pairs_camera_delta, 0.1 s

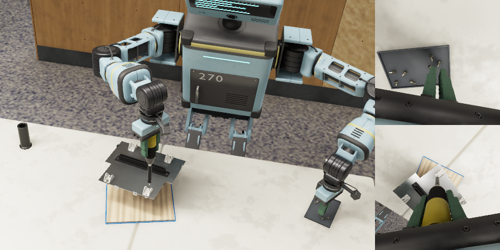R -117 77 1518, -7 79 61, -70 40 -60, 35. L 482 304 1724, -8 79 61, -74 36 -56, 7. Base. Camera 1291, 7 -79 -60

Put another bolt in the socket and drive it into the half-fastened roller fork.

R: position x=+0 y=-1 z=-1 grip=-10 | L: position x=+0 y=+0 z=+0 grip=+2 | base forward=+0 left=+0 turn_left=+0.0
